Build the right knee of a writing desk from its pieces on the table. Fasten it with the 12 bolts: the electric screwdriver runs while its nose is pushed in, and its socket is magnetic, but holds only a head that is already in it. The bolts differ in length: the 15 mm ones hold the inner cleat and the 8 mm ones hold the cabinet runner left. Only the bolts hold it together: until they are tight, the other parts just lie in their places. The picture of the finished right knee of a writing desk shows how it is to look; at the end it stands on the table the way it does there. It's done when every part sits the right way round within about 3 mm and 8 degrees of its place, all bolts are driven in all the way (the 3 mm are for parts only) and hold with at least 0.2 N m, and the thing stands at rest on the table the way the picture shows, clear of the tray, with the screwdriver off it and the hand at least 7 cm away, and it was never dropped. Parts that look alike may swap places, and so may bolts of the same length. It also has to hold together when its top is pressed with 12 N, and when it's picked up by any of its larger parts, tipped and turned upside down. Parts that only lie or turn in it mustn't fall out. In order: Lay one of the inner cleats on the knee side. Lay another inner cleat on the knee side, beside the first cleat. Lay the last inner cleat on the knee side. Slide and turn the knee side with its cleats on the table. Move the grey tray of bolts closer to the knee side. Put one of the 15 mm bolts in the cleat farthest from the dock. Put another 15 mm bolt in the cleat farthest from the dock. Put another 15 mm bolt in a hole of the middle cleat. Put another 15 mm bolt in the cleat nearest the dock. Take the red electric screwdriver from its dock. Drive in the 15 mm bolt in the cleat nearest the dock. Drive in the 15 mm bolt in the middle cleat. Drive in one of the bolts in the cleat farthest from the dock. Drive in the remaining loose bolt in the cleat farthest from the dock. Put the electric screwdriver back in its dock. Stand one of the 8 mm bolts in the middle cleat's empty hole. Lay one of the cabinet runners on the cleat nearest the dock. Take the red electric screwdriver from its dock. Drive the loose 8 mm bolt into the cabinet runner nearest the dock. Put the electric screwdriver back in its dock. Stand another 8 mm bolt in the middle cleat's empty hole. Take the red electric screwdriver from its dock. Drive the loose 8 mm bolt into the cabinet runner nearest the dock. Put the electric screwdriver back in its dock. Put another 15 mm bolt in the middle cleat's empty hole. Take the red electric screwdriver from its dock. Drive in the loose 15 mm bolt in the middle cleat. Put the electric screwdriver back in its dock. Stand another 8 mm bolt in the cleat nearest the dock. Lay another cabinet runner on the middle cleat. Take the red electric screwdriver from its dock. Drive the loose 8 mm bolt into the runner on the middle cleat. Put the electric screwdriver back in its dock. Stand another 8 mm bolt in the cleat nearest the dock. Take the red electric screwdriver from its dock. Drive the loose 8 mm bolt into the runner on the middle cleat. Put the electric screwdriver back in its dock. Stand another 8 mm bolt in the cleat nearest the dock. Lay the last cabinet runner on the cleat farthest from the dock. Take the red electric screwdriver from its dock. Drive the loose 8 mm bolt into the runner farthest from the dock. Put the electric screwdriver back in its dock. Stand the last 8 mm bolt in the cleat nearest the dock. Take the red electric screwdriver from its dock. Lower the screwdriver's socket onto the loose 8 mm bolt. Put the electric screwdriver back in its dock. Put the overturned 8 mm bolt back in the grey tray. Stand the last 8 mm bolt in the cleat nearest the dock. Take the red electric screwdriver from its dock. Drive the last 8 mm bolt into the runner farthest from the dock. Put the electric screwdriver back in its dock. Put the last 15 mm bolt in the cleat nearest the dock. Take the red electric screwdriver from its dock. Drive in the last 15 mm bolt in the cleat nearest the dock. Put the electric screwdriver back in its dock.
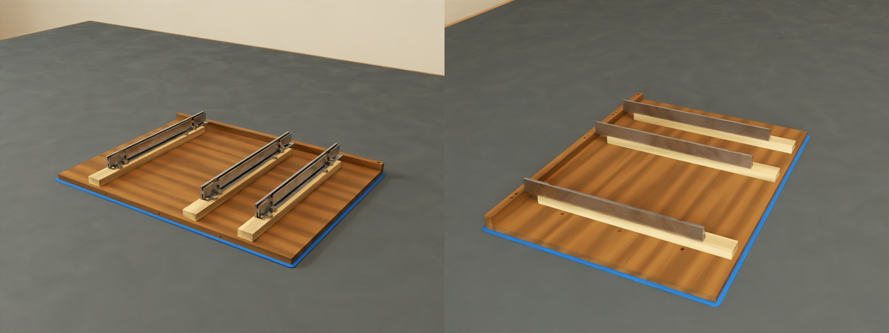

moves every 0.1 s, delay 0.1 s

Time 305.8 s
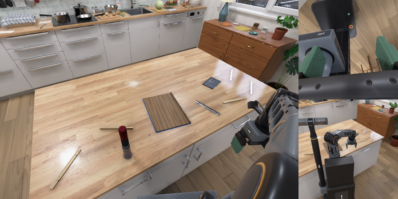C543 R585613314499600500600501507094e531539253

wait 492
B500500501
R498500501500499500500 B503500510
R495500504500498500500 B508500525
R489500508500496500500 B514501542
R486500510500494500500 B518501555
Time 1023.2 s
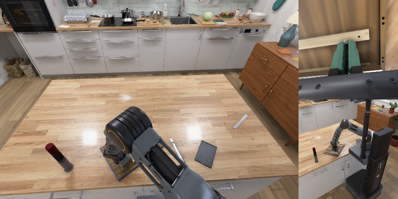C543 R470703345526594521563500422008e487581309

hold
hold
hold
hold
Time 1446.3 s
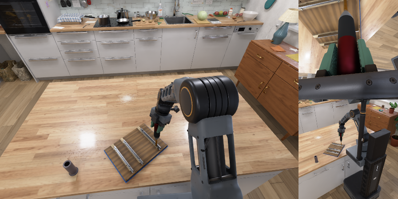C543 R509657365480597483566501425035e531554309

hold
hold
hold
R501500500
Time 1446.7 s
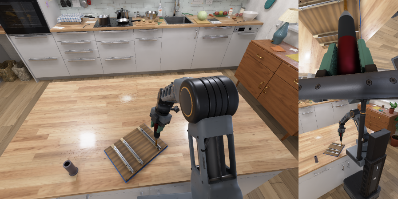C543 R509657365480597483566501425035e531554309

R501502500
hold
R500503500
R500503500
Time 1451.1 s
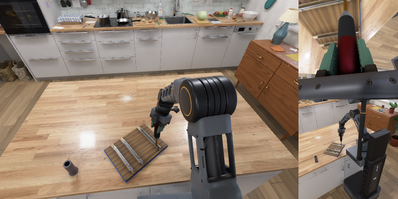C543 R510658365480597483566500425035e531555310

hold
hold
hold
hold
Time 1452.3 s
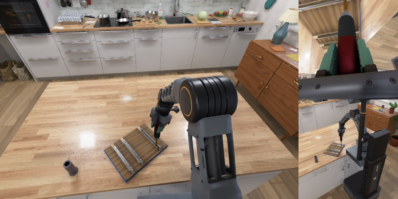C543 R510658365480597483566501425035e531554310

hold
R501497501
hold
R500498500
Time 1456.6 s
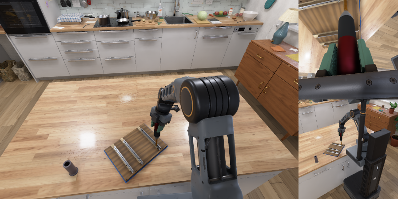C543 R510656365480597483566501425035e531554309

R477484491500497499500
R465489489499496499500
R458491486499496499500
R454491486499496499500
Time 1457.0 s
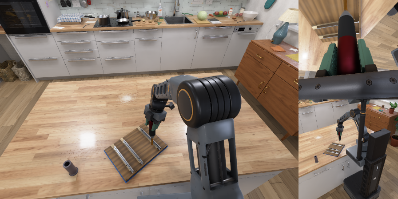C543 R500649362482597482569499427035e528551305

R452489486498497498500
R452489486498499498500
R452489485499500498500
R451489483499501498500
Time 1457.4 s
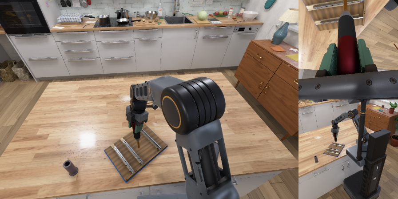C543 R480645355486597479571496430035e520552302

R450491484499502498500
R449491485499503498500
R450490485499504499500
R451489484500504499500
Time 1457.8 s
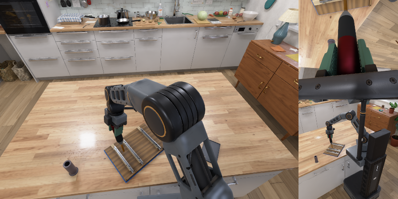C543 R458642348489597478569492428035e510554300

R453489485500505499500
R453489485500505499500
R452489483501504500500
R451489483502504501500
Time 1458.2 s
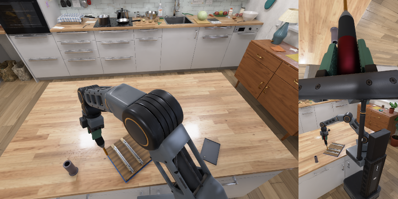C543 R437637341490597479564490424035e501559299

R451488484502504502500
R451488486502504503500
R451488486502503504500
R453491485502502505500
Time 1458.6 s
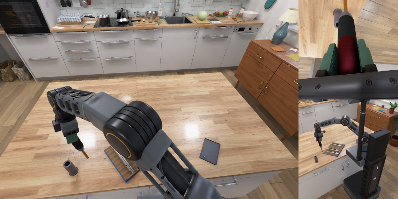C543 R418633335487597481560493421035e490566297

R456496486503501506500
R466503490
R483511496501500502500
R496512500
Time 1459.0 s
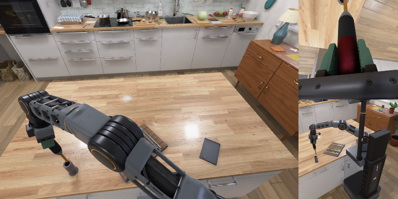C543 R398631329481597485558499419035e481576295

R501505501
hold
hold
hold
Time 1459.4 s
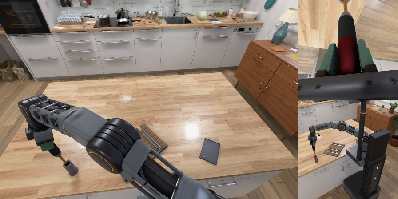C543 R396635328480597486558500419035e480577295

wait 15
R501500500
R500507500
R500514501
R500520502
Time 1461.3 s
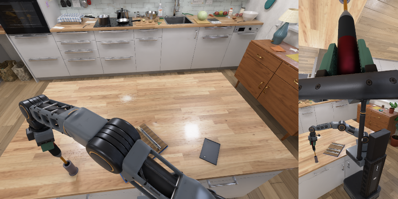C543 R396636328480597486558500419035e480578295

R501523502
R501529501
R501532501
R500527500
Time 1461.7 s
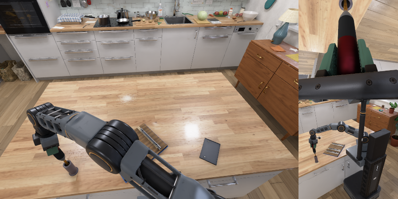C543 R396647329480597486558500419035e478581296

R500519500
R500513499
R501512499
R501509499
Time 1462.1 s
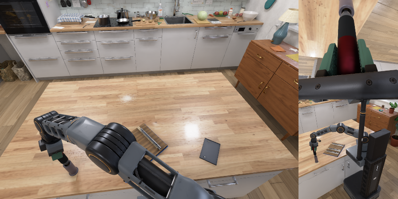C543 R395658329480597486558500419035e477585297

R501506499
hold
R501500500
hold
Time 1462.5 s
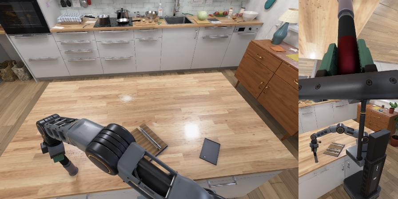C543 R396661328479597486558500419035e476585297

hold
hold
R500501500500500500521
hold
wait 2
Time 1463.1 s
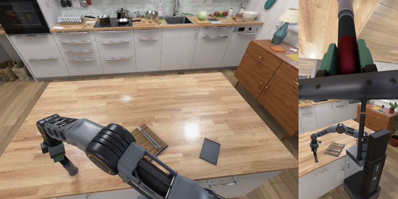C543 R395661329479597486558500419036e476586298

hold
hold
hold
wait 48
R501495500
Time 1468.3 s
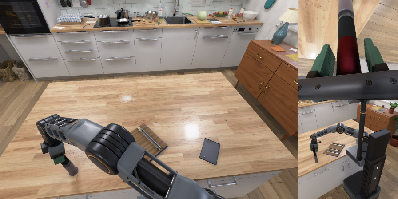C543 R396661328479597486558500419056e476586297

R501486500
R500476500
R500469500
R503466500500499500460
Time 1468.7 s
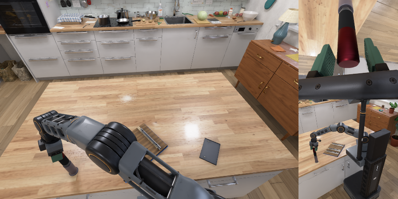C543 R396654328479597486558501419056e477583297

R509468502500499499460
R520478504500499499460
R535495505501498499500
R546505506501498499469
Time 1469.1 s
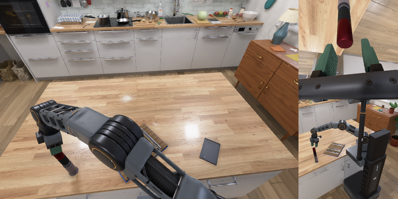C543 R402643330480597486560501420041e482575296

R550508505501498499500
R551508504501497499500
R551508503501497499500
R550508504501497498500
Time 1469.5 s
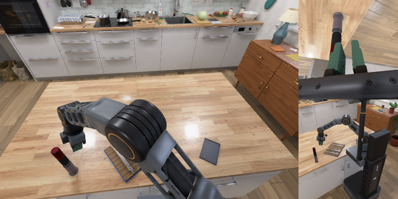C543 R424646332481597487563501422015e494562295

R551508504501496498500
R550508504502496498500
R549507505502496498500
R548507506502496498500
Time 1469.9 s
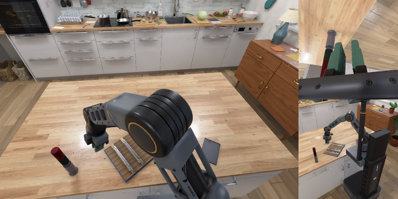C543 R445650333484598488567502426015e504553293

R549509507501496498500
R551511507501496497500
R550511508502496498500
R549511507502496498500
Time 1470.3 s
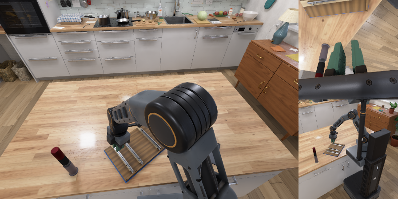C543 R467654336487599489571502430015e513549293

R549512507502496498500
R549513506502496498500
R549513506502496498500
R547512506502496497500
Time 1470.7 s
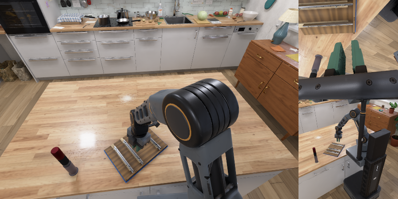C543 R489659339489599491576502434015e521547294

R547513506502496497500
R547514507502496498500
R547516507502496498500
R548518507502496498500
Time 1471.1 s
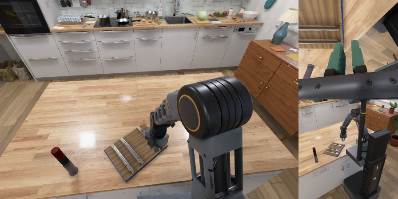C543 R507664341492599493579502439015e528547297

R548519506502496498500
R548519507502496498500
R548518507502496498500
R548518507502496497500
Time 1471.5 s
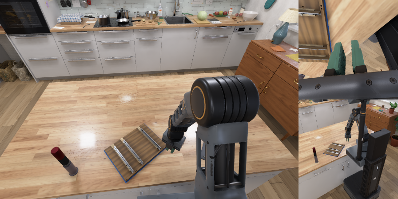C543 R530673344495600496583502444015e535549303

R548518507502497497500
R548518507501497498500
R549519506501497498500
R549519505502497498500
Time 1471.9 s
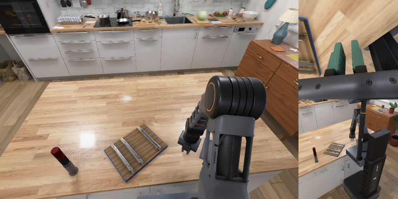C543 R548680346497600498586501448015e545554310

R549519504502497499500
R548519505501498499500
R545517506501498498500
R538515507
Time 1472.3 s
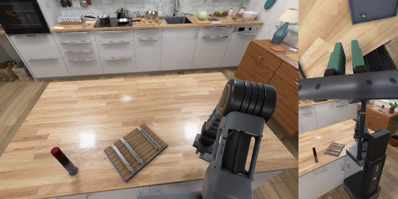C543 R571689348498600500588501452015e558561315

R527511507
R516506505
R507502502
hold
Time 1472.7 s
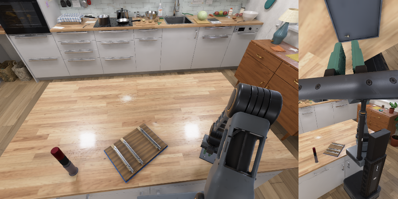C543 R581693350499600500588501453015e566566317

hold
hold
R500500501500499500500
hold
R500500500500500500500
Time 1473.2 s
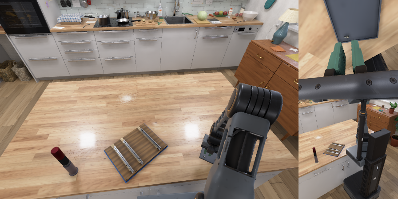C543 R582693350500600500588501453015e566566317

hold
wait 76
R500504501
R500511503
R500517505
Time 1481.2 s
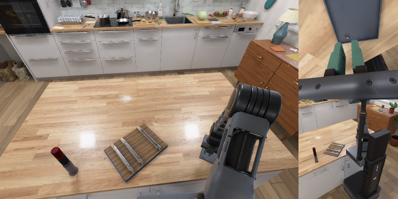C543 R582694351499600500588501453015e566567318

R500521506
R500521504
R501517502
R501512501
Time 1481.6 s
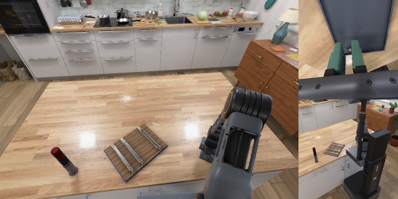C543 R582703352499600500588501453015e568574322

R500509500
R499505499
hold
hold
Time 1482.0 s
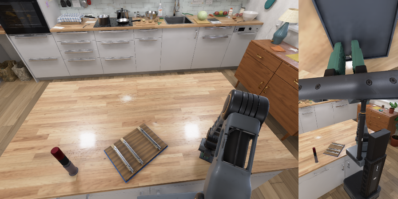C543 R582706352500600500588501453015e569577324

R500500500
hold
R500500500500500500497
R500500500500500500496
R500500500500500500508
hold
R500500500500500500497
R500500500500500500497
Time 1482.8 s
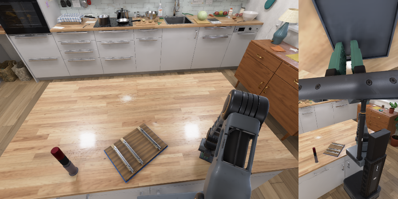C543 R582706352500600500588501453013e569577324

hold
hold
R500500500500500500497
hold
hold
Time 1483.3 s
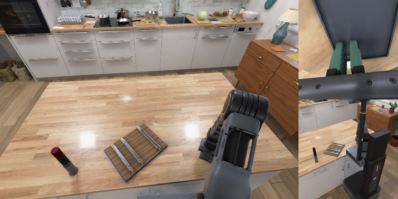C543 R582706352500600500588501453010e569577324

R500500500500500500508
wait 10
R500500501
R501500503
R502500504
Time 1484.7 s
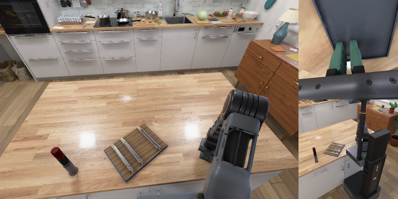C543 R582706353500600500588501453011e569577324

R503500504
R502500504
R501500502
hold
